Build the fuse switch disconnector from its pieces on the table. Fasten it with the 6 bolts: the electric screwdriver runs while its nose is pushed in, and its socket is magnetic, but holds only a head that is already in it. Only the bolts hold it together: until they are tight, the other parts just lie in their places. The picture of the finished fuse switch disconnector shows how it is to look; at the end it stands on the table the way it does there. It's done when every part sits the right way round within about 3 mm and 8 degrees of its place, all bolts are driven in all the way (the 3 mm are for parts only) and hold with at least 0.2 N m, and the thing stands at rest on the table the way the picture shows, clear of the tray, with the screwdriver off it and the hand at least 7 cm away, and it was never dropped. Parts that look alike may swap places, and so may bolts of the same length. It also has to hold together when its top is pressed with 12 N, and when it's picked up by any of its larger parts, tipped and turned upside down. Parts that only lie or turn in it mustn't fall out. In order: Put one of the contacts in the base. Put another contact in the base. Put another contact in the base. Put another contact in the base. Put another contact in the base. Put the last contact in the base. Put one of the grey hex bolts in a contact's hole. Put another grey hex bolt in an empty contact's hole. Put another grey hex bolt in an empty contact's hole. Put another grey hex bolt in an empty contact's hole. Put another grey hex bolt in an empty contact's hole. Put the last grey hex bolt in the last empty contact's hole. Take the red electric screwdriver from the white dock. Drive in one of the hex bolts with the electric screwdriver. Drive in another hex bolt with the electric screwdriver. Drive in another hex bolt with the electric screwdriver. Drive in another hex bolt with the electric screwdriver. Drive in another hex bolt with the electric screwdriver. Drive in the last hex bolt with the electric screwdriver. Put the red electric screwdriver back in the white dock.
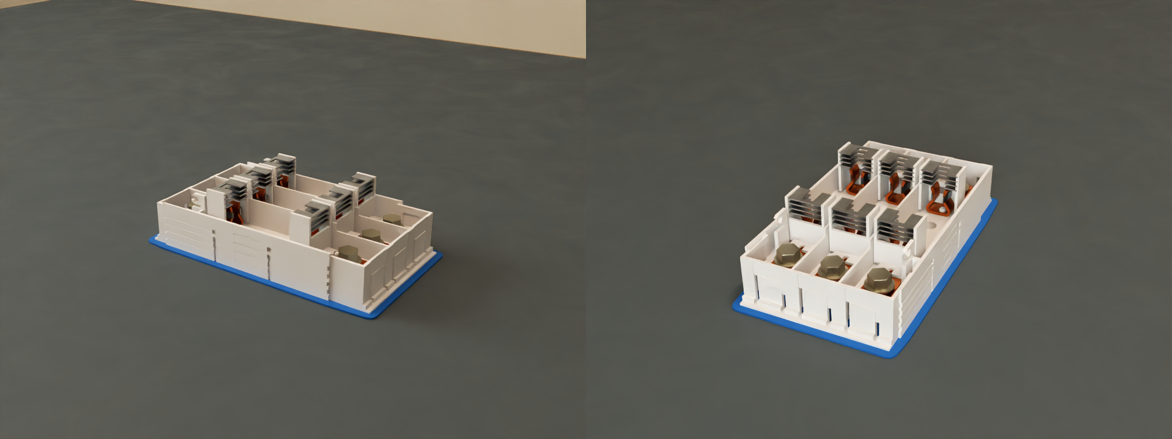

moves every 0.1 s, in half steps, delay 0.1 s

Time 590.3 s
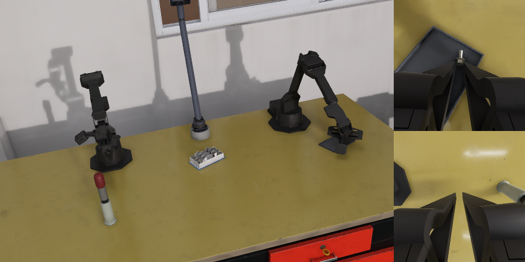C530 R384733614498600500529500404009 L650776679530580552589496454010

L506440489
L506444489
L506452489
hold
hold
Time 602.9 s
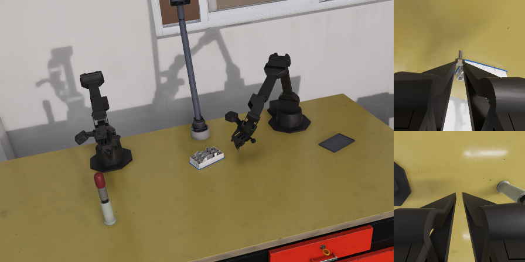C530 R384733614498600500529500404009 L514759661463588530435498424010

L376474566491536537500
L397490563494530531500
L423506550497522526500
L449520532498512516500
L474528517
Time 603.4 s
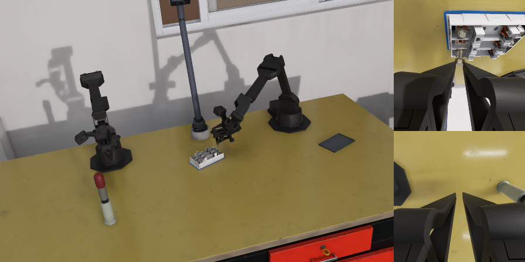C530 R384733614498600500529500404009 L493758675453580537421480442010

L489524507499500504500
L496514501
L496504499
hold
L496496499500500502500
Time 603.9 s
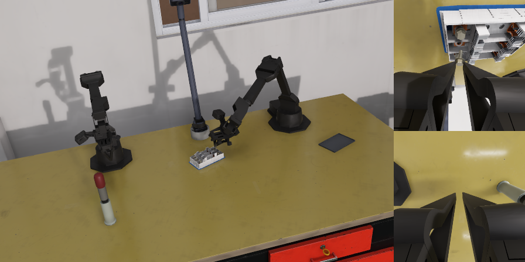C530 R384733614498600500529500404009 L491763676452579537421479443010

hold
hold
L496492499
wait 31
L496492497
L496498497
L494502497
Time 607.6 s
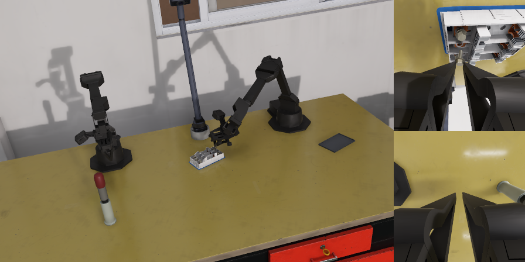C530 R384733614498600500529500404009 L492764676452579537421479443010

L494506497
L494506499
L496502499
L496500499
hold
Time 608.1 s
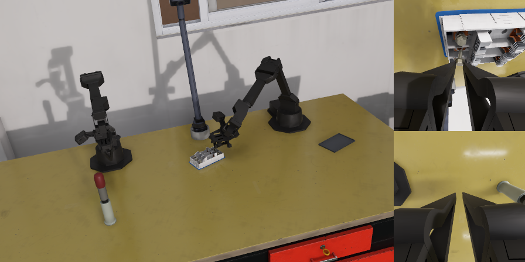C530 R384733614498600500529500404009 L491766676452579537421479443010

hold
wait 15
L498496498
L498498498
L500500498
L500500498
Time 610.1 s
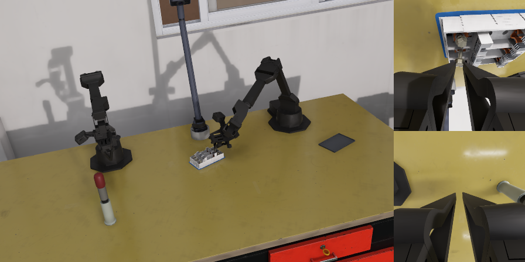C530 R384733614498600500529500404009 L491767676452579537421479443010

L500500498
L500500498
L502498498
L502498498
hold
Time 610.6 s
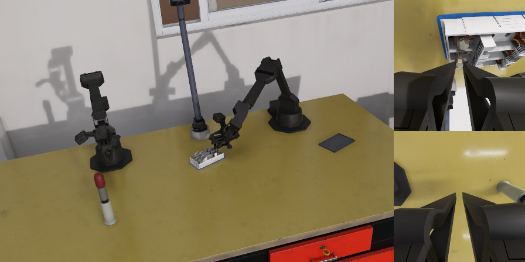C530 R384733614498600500529500404009 L492768676452579537421479443010

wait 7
L497490496
L495488493500500502500
L493488495500500500500
L490488497502500498500
L488486496505500495500
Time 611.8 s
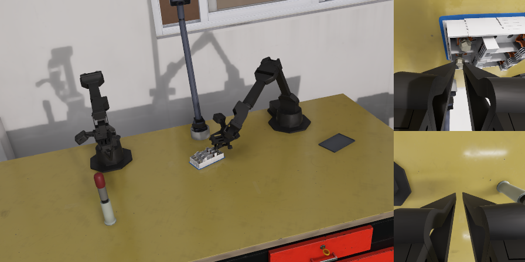C530 R384733614498600500529500404009 L492768676453579538420480443010

L488486496505502493500
L488486496505502493500
L489486494505502493500
L489486494507500493500
L489486494507500493500
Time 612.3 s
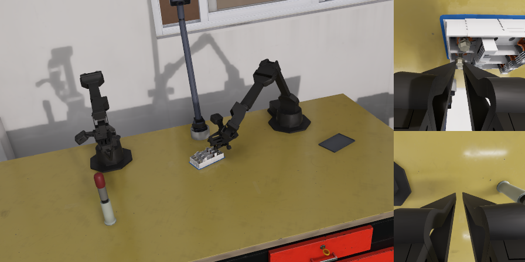C530 R384733614498600500529500404009 L491768676458580542419489442010

L489486494507502493500
L488486496505502491500
L488486496505502493500
L488486496505502495500
hold
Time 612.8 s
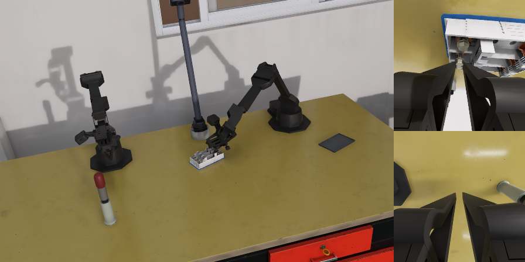C530 R384733614498600500529500404009 L491768676464581547419499441010

L491486495500500500500
hold
hold
hold
hold
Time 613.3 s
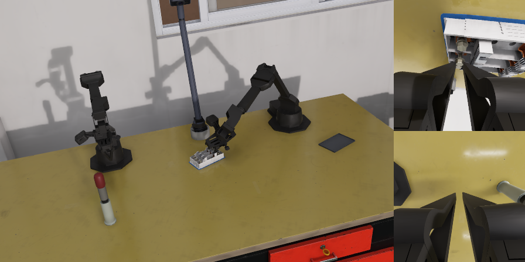C530 R384733614498600500529500404009 L490768676466581548419501441010

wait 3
L494488497
L496492499
L498496502
L498500502
L498500502500500502500
hold
hold
L496494499
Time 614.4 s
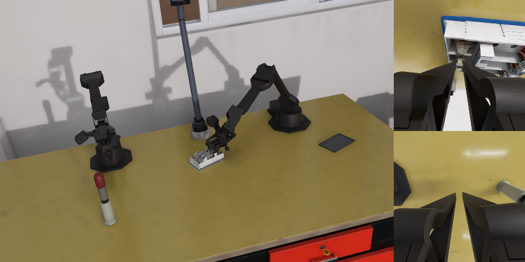C530 R384733614498600500529500404009 L491769676466581548419501441010

hold
hold
hold
hold
hold
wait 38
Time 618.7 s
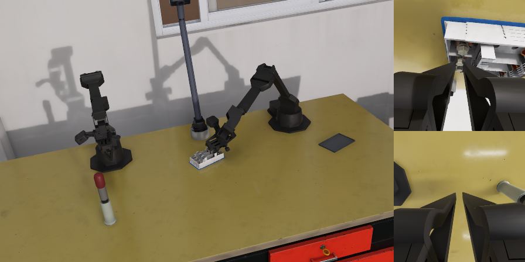C530 R384733614498600500529500404009 L491769676466581549419501441010

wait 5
L496490499498500502514
L496490499498500502504
hold
L492480497497500504500
L489464494495500507500
L489448494
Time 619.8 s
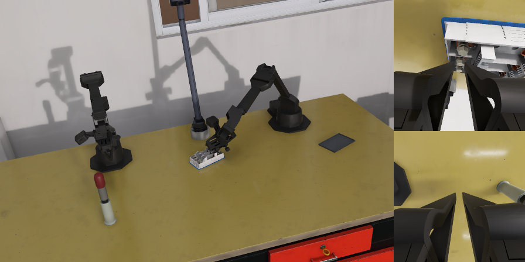C530 R384733614498600500529500404009 L491770676466581548419501441014

L489434494
L489418494493500509500
L489406494
L491410495
L493422495
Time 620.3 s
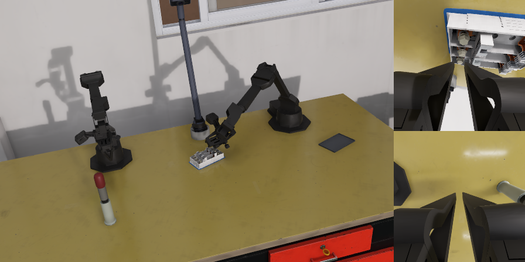C530 R384733614498600500529500404009 L491764676466580549419501441014

L493438495
hold
hold
hold
hold
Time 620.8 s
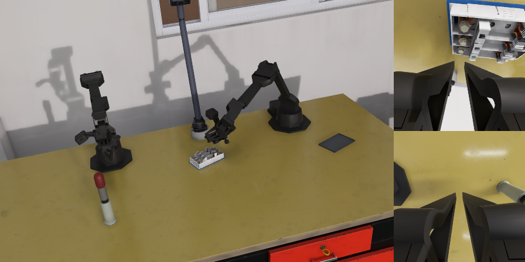C530 R384733614498600500529500404009 L491759676466580548419501441014

hold
hold
hold
hold
hold
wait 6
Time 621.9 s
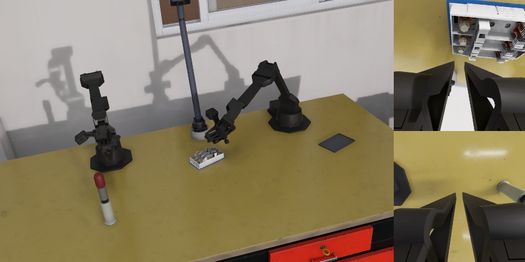C530 R384733614498600500529500404009 L491759676466580548419501441014

hold
hold
hold
hold
hold
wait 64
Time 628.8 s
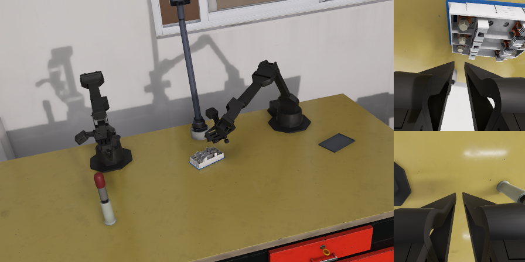C530 R384733614498600500529500404009 L490759676465581548419500441014

hold
hold
hold
hold
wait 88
R500492498496500499503 L494470497495500505503
